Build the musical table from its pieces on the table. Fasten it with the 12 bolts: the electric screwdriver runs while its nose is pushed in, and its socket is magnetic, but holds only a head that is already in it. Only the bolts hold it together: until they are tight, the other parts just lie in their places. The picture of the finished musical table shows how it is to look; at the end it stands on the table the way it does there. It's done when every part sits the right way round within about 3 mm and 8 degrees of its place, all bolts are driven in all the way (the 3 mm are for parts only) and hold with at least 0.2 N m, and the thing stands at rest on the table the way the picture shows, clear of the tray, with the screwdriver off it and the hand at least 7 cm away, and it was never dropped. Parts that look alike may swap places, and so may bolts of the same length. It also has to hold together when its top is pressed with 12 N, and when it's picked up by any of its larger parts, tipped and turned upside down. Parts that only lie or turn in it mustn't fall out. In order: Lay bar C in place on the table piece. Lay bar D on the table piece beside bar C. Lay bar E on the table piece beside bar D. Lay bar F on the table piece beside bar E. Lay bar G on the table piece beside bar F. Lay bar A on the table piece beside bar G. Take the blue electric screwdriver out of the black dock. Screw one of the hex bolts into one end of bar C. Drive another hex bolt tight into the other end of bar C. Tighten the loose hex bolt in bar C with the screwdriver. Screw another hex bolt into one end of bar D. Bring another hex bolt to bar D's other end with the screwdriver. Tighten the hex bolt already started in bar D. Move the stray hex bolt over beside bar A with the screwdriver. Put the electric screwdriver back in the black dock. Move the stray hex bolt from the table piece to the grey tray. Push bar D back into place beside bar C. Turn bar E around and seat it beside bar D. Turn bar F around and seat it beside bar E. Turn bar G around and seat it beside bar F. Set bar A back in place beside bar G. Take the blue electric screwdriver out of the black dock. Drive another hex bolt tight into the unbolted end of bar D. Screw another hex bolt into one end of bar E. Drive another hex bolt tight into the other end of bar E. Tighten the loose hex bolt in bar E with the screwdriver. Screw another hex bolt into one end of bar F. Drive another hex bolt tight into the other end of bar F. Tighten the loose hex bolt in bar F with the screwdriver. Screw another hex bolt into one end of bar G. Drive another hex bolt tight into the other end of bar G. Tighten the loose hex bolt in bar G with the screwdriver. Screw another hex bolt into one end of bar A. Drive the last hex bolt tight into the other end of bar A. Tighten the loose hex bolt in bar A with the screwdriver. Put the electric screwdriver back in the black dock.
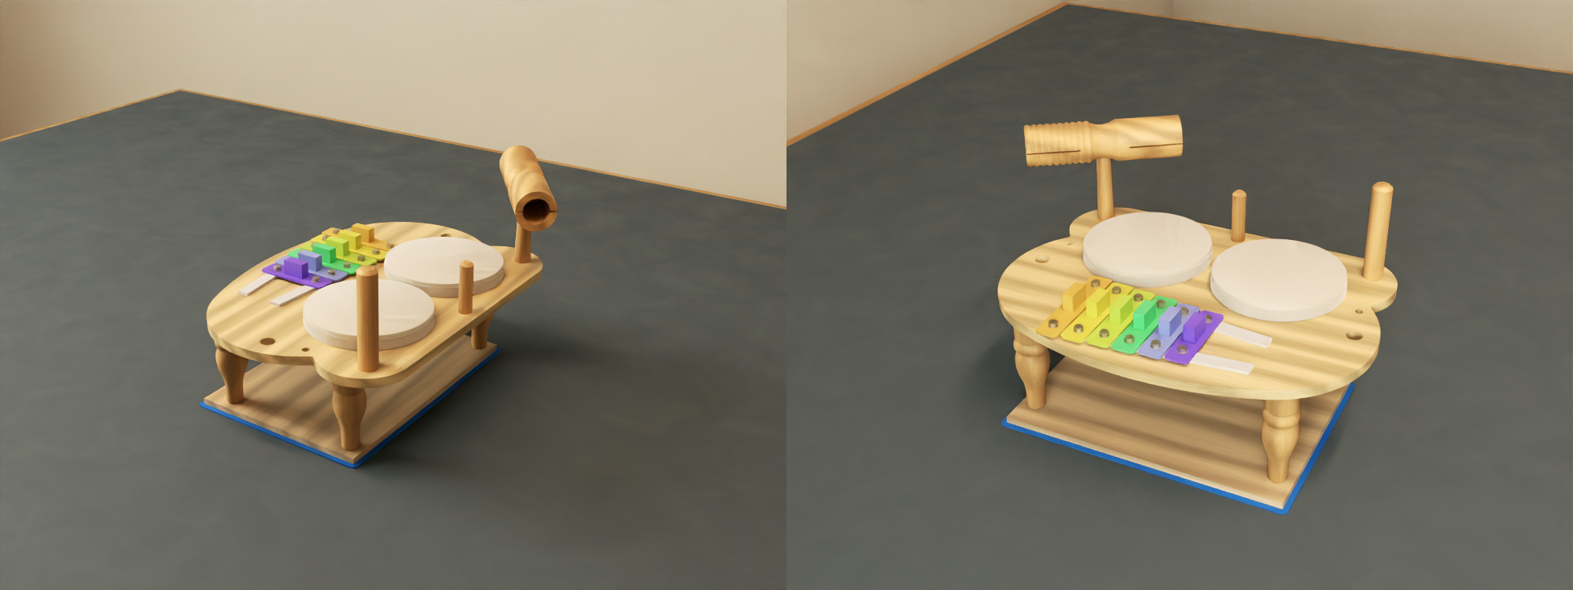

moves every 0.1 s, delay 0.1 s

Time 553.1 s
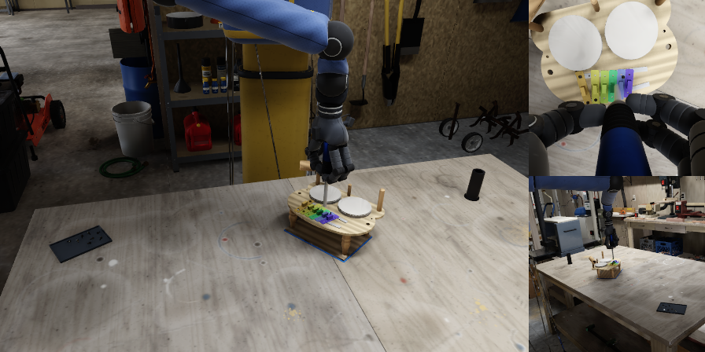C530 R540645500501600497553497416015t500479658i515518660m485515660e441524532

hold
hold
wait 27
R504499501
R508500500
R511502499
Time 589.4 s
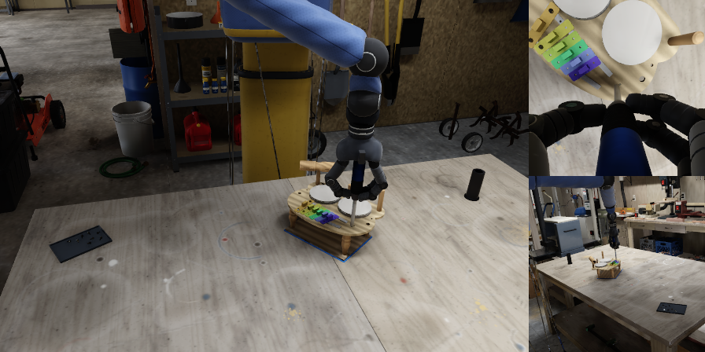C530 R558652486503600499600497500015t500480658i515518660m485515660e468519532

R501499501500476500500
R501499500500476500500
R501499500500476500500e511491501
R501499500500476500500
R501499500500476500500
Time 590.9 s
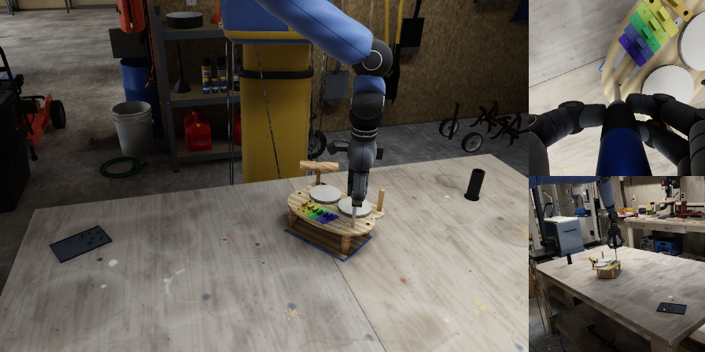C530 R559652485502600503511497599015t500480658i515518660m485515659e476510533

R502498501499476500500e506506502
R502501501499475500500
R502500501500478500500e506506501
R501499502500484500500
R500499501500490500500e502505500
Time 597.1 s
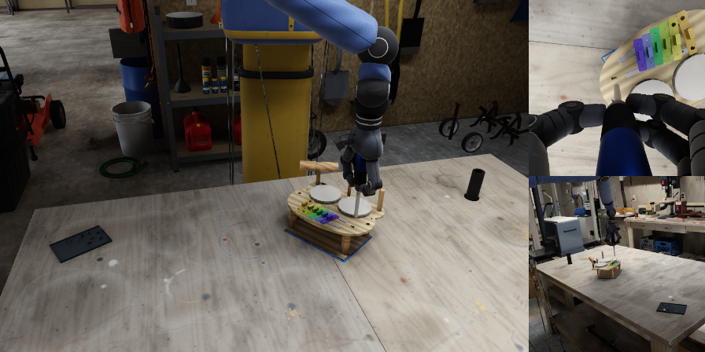C530 R560645488501600503477497597015t500479658i515518660m485515659e475508533

R491499508500525501500
R492500508500525500500
R492499507500526500500
R494498507500526500500e488511499
R493499508500527500500
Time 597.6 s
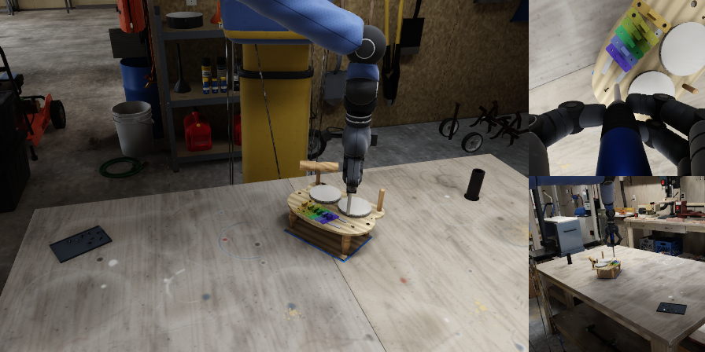C530 R555645491502600502525498597015t500479658i515518660m485515659e465514532

R493499509500527500500
R493498506501526500500
R494498506501526501500
R494499506500527501500e492511501
R495499506500527500500
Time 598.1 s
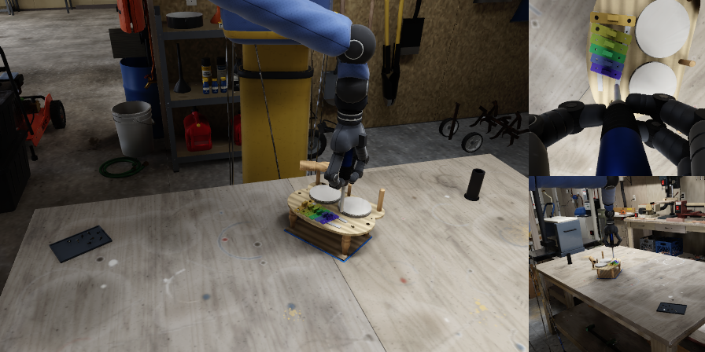C530 R551646495503600501570497572015t500479658i515518660m485515659e456520531

R495499507500526500500
R494500508500526500500
R494498506500526501500
R494498506500527500500e493509501
R494499507500527500500e494500500
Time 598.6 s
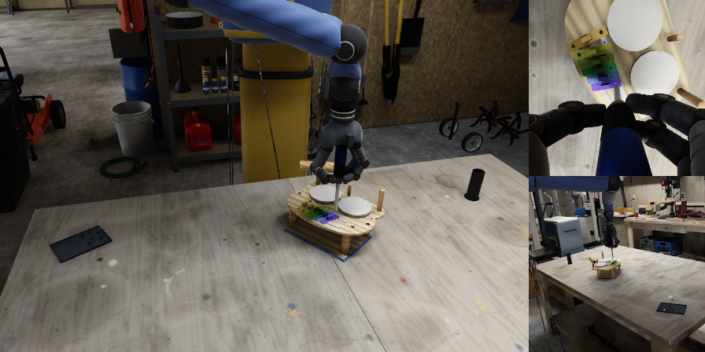C530 R548646497503600500596497528015t500480658i515518660m485515659e449526532

R494499507500526500500e495494499
R495498507500526500500
R494498507500526500500e494503500
R493498507501527500500e496494499
R493499508501527500500
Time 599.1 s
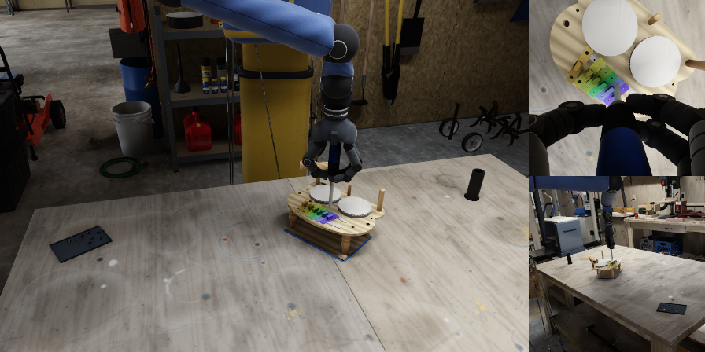C530 R544646501502600498597497478015t500480658i515518660m485515659e445525532

R495498509500527500500e494506501
R495499509500526501500e495503501
R494499509500526501500e497494499
R492500508500525500500e494497500
R492498507500522500500
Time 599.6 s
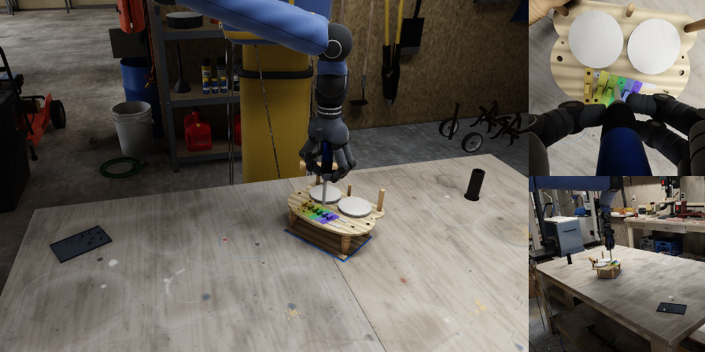C530 R540647505501600498574498433015t500480658i515518660m485515659e441524532

R493498507500518500500
R494500507500513500500e495502500
R497498504500508500500e499494499
hold
R501497501
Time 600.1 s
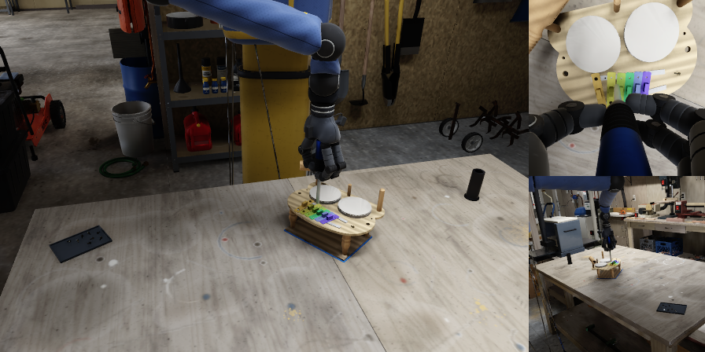C530 R536647507501600497554497416015t500479658i515518660m485515659e437524532

hold
hold
hold
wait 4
R501498501500501500500
hold
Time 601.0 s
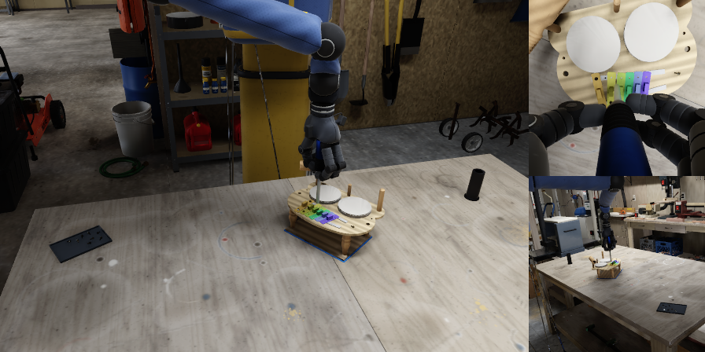C530 R536647507501600498554498416015t500480658i515518660m485515659e437524532

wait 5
R501499501
R501502501
R501504502
R501505502
R500505501
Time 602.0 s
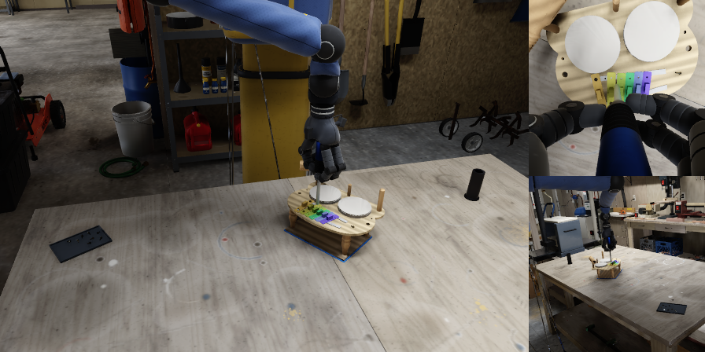C530 R536648507501600498554498416015t500480658i515518660m485515659e437525533

R499505500
R499504500
R498501500
R497499499
R496499498
